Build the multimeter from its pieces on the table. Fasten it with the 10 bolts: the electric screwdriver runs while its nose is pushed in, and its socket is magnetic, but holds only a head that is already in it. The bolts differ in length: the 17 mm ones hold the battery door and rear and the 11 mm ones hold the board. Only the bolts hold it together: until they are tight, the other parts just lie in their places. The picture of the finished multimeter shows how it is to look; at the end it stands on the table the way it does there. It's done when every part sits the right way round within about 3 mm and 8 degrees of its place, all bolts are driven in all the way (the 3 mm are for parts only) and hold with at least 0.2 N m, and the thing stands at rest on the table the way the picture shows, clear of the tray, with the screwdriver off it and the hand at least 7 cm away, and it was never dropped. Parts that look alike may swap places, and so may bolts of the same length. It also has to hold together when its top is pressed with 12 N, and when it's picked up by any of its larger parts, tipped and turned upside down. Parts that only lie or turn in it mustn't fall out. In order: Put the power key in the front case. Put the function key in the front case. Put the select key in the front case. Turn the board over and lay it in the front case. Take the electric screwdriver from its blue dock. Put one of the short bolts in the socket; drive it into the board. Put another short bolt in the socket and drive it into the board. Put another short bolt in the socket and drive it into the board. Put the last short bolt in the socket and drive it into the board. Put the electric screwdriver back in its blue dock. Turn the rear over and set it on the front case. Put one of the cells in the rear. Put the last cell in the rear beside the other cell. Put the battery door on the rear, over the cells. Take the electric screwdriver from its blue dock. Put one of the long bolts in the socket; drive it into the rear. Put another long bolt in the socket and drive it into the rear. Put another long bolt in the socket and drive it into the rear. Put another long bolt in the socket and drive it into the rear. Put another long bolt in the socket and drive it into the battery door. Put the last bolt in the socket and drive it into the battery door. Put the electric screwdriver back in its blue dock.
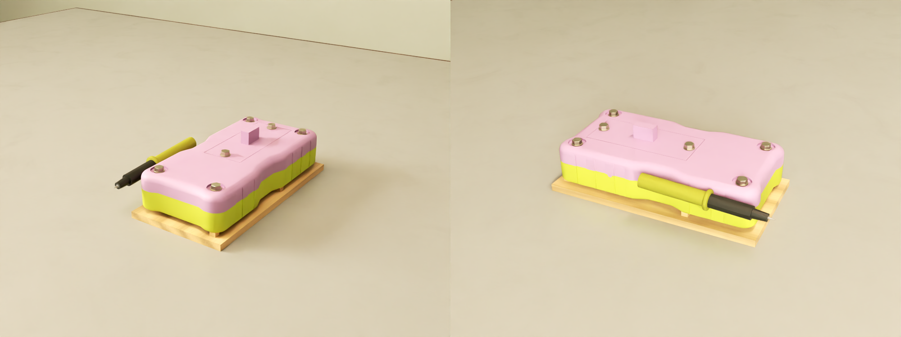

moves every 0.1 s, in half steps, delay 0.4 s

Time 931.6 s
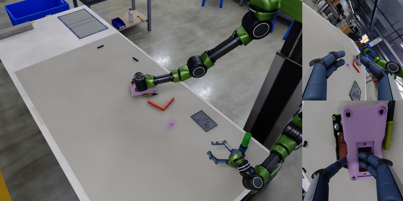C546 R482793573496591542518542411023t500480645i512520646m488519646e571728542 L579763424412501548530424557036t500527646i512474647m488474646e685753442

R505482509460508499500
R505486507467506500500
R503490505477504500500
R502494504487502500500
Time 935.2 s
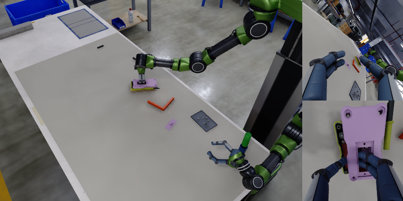C546 R486790583500600500510500400023t500480645i512520646m488519646e574730556 L579763424412501548530424557036t500527646i512474647m488474646e685753442

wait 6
R498498506
R495500513500500497500
R486502527499500494500
R484506536499498492500
R485506532
R492506519
R498504509500500500500
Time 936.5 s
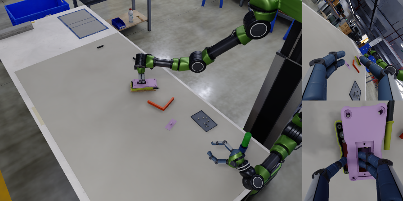C546 R485791584501600500510500401023t500480645i512520646m488519646e571727557 L579763424412501548530424557036t500527646i512474647m488474646e685753442

hold
hold
R503496500
hold
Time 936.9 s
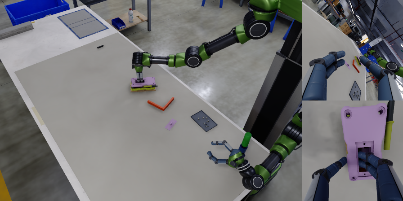C546 R482793589504600500511499401023t500480645i512520646m488519646e566721559 L579763424412501548530424557036t500527646i512474647m488474646e685753442

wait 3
R503500500
R502500501
R502500504
hold
hold
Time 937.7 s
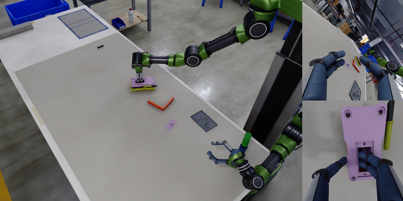C546 R482793590504600500511499401023t500480645i512520646m488519646e566721560 L579763424412501548530424557036t500527646i512474647m488474646e685753442

R504498498
R505500494
R505502494
hold
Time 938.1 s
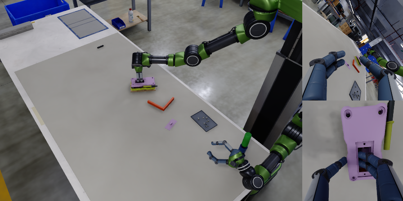C546 R482793590504600500511499401023t500480645i512520646m488519646e566721560 L579763424412501548530424557036t500527646i512474647m488474646e685753442

hold
R504498501
R503498502
R502498504
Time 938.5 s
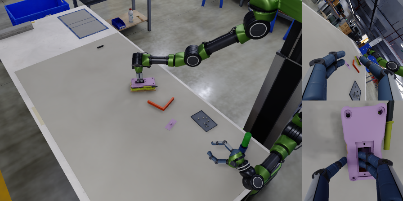C546 R482794589504600500511499401023t500480645i512520646m488519646e566721560 L579763424412501548530424557036t500527646i512474647m488474646e685753442

R502498504
R503500500
R504502498
R502504497
R500504497
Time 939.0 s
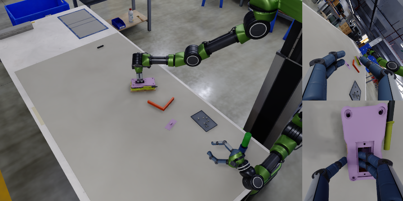C546 R482794590504600500511499401023t500480645i512520646m488519646e566720560 L579763424412501548530424557036t500527646i512474647m488474646e685753442

R500504497
R498502499
R500502500
R500500500
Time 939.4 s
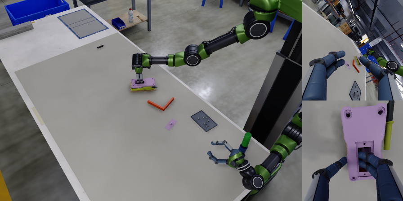C546 R482796590504600500511499401023t500480645i512520646m488519646e565720560 L579763424412501548530424557036t500527646i512474647m488474646e685753442

R503502500
hold
R503500500
R503500500
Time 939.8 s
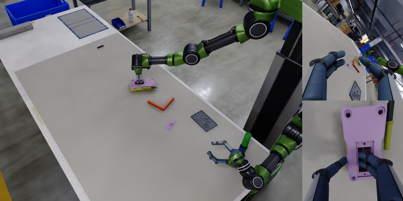C546 R481797590504600500511499401023t500480645i512520646m488519646e564718560 L579763424412501548530424557036t500527646i512474647m488474646e685753442

R502500501i500491497
R503496500
Rt500509497i500491497m500492498
Rt500510496i500493498
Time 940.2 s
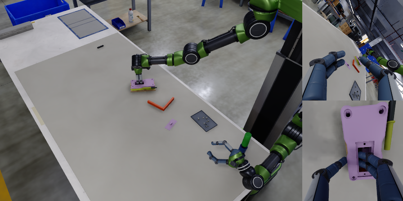C546 R481797590504600500511499401023t500480645i512520646m488519646e563717560 L579763424412501548530424557036t500527646i512474647m488474646e685753442

hold
hold
hold
hold
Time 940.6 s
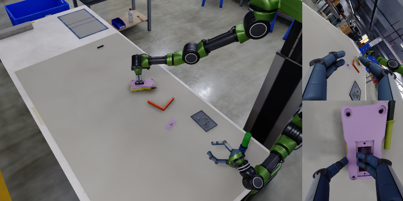C546 R481797590504600500511499401016t500483644i512517645m488516645e563717560 L579763424412501548530424557036t500527646i512474647m488474646e685753442

hold
hold
hold
hold
hold
hold
hold
hold
hold
hold
Rt500509497
hold
hold
hold
hold
hold
hold
hold
hold
hold
hold
hold
hold
Rm500492498
hold
hold
Rm500492497
hold
hold
Ri500493498
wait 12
R503498500t500505499i500496499m500496499
Rt500501500i500499500m500499500
Rt500499500i500501500m500501500
R507506501t500495500i500505500m500505500
Rt500494500i500505500
hold
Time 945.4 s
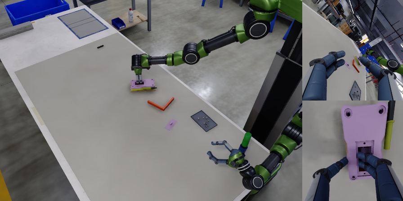C546 R481796590504600500511499401018t500483644i512518646m488518646e563716560 L579762424412501548530424557036t500527646i512474647m488474646e685753442

Rm500503500
hold
hold
Rt500499501i500501501
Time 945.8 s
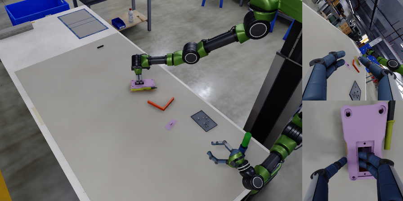C546 R481797590504600500511499401027t500478644i512522645m488521646e563716560 L579763424412501548530424557036t500527646i512474647m488474646e685753442

Rt500498501i500502501m500501501
hold
R503494500
R506490499
R504484501
R504476501
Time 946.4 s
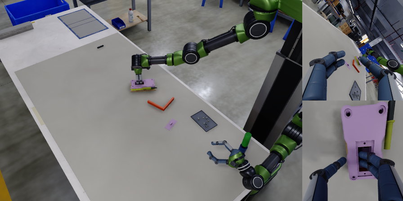C546 R481797590504600500511499401031t500475645i512523646m488524646e563717560 L579763424412501548530424557036t500527646i512474647m488474646e685753442

R504468501t500499500
R504462498i500501500
R502460497
R501462496
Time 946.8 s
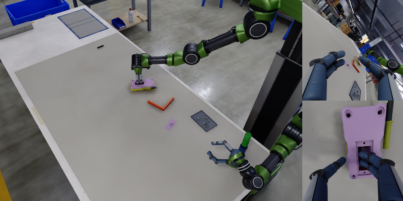C546 R481795590504600500511499401032t500475645i512524646m488524647e564718560 L579763424412501548530424557036t500527646i512474647m488474646e685753442

R502468497
R504476498
R506482499
hold
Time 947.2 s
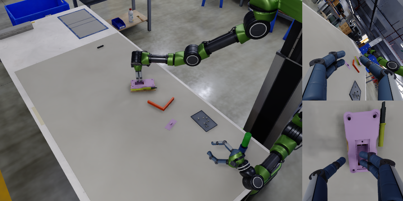C546 R481789590504600500511499401033t500474645i512524646m488524647e566720560 L579763424412501548530424557036t500527646i512474647m488474646e685753442

R503494500
hold
hold
hold
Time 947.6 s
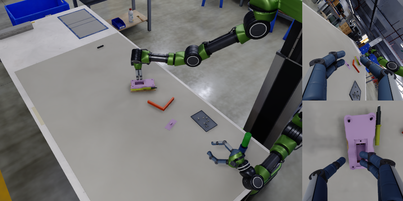C546 R481786589504600500511499401033t500474645i512525646m488524647e566721559 L579763424412501548530424557036t500527646i512474647m488474646e685753442

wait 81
L507490501
L513476503
L525452507
L539428512
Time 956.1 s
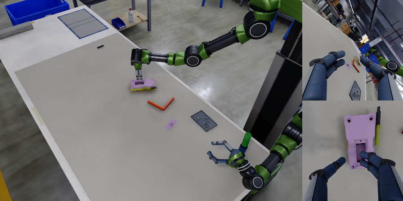C546 R481786589504600500511499401033t500474645i512525646m488524647e566721559 L579763424412501548530424557036t500527646i512474647m488474646e685753442

L546408516
L550398517
L549394515
L550396514
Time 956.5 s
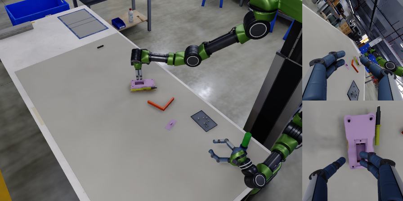C546 R481786589504600500511499401033t500474645i512525646m488524647e566721559 L582756425412501548530424557036t500527646i512474647m488474646e689754445

L552396515
L555396518
L556398516
L556406513
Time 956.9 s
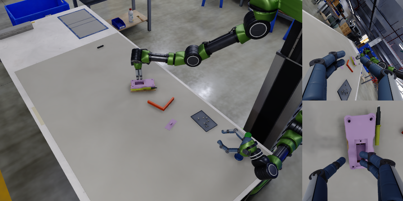C546 R481786589504600500511499401033t500474645i512525646m488524647e566721559 L590738428412502548530424557036t500527646i512474647m488474646e696756451

L546422506
L533442503
L520466500
L510484500
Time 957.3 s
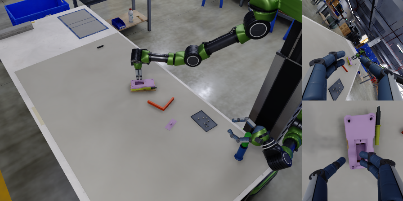C546 R481786589504600500511499401033t500474645i512525646m488524647e566721559 L599721430412502548530424557036t500527646i512474647m488474646e700757454

hold
hold
hold
hold
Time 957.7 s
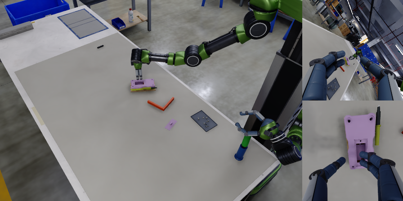C546 R481786589504600500511499401033t500474645i512525646m488524647e566721559 L603713431412502548530424557036t500527646i512474647m488474646e701757454

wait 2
L503498500 B500496500
B500486500
B499472500
B499460500
B499450500
B499444501
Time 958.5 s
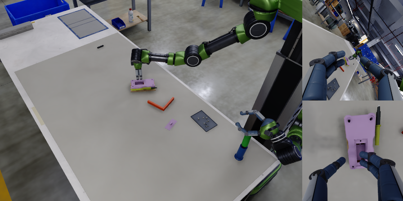C546 R481786590504600500511499401033t500474645i512525646m488524647e565721561 L603713431412501548530423557036t500527646i512474647m488474646e699757456

B498441501
B498443501
B499447500
B499455500
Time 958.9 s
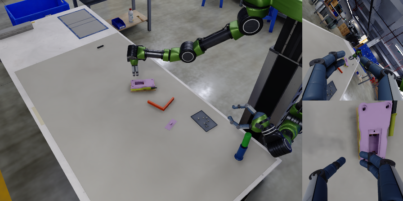C546 R471786604504600500511499401033t500474645i512525646m488524647e553721576 L593713445412501548530424557036t500527646i512474647m488474646e688757471

B499464500
B499477500
B500490500
hold
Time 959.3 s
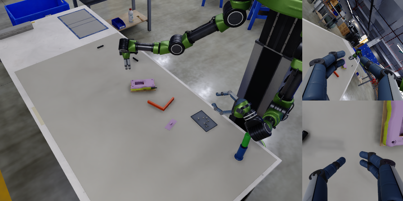C546 R457786622504600500511499401033t500474645i512525646m488524647e540721594 L579713464412501548530424557036t500527646i512474647m488474646e675757489

hold
hold
hold
hold
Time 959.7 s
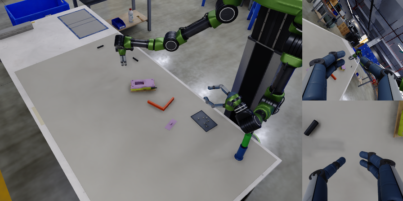C546 R452786629505600499511499401033t500474645i512525646m488524647e537721599 L574713471412501548530424557036t500527646i512474647m488474646e672757494

hold
hold
hold
hold
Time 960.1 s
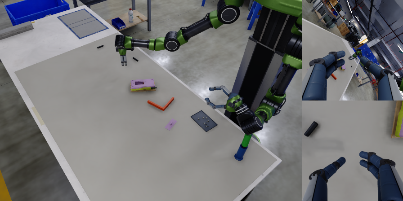C546 R452786628504600500511499401033t500474645i512525646m488524647e537721599 L575713470412501548530424557036t500527646i512474647m488474646e672757494

hold
hold
hold
hold
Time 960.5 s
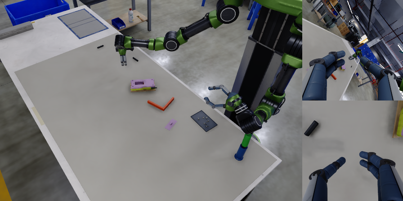C546 R452786628504600500511499401033t500474645i512525646m488524647e537721599 L574713470412501548530424557036t500527646i512474647m488474646e672757494

hold
R506498499499504504500t500502500i500499500m500498500
R506498502497510510500t500510497i500492498m500492498
R511498506491520521500t500519493i500485495m500484495
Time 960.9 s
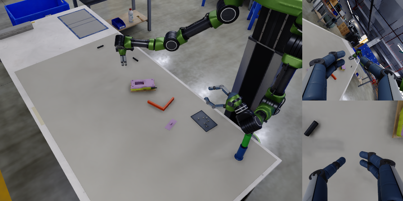C546 R452786629504600500511499401033t500474645i512525646m488524647e537721599 L574713470412501548530424557036t500527646i512474647m488474646e672757494

R514498511487532533500t500523490i500481494m500481493
R520500513483542545500t500514495i500488497m500488496
R522500514481548551500t500486506i500510504m500511504
R523500513479550552500
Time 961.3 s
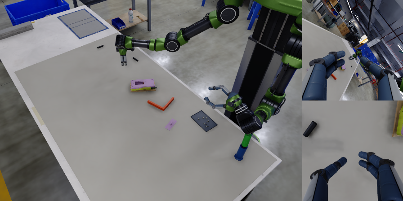C546 R452786629499600498506498400016t500484642i512517644m488517645e539724599 L574713470412501548530424557036t500527646i512474647m488474646e672757494

R520500513477552548500
R520502513474556546500t500494502
R520502516471558543500
R523502516469558539500
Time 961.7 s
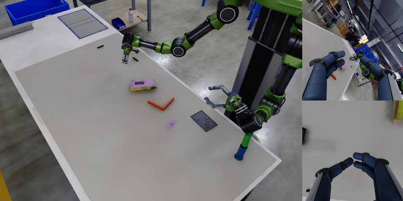C546 R455786631469595491481485403015t500484643i512516645m488516645e553737600 L574713470412501548530424557036t500527646i512474647m488474646e672757494

R522502517469558537500
R520502516466560534500
R519504515465562531500
R519502515464562530500
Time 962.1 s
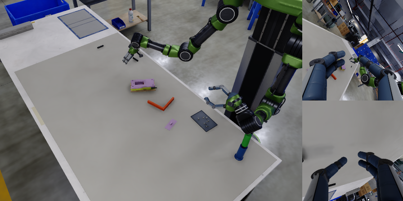C546 R457787634442581492457462418026t500478645i512521646m488521646e565744601 L574713470412501548530424557036t500527646i512474647m488474646e672757494

R520502513463562527500
R522504514462562526500
R520502513462562523500
R519504515461562520500
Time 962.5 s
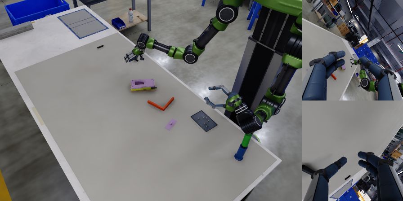C546 R460787636426568501442438447026t500478645i512521646m488521646e572748600 L574713470412501548530424557036t500527646i512474647m488474646e672757494

R518502516460562519500
R519502518459564516500
R518500516459564516500
R518500516459564514500
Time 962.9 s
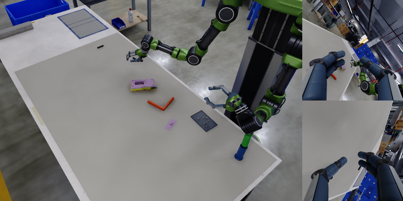C546 R463788639420558516440421487026t500478645i512521646m488521646e578751600 L574713470412501548530424557036t500527646i512474647m488474646e672757494

R515500517457564512500
R515500517457562509500
R515500517457562507500
R516500518456562504500
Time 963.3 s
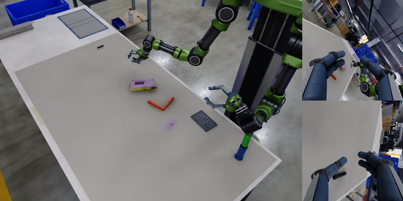C546 R466788642424556533451418529026t500478645i512521646m488521646e580751600 L574713470412501548530424557036t500527646i512474647m488474646e672757494

R515498517455564503500
R515496517455562503500
R515498517454562500500
R516498518454562497500
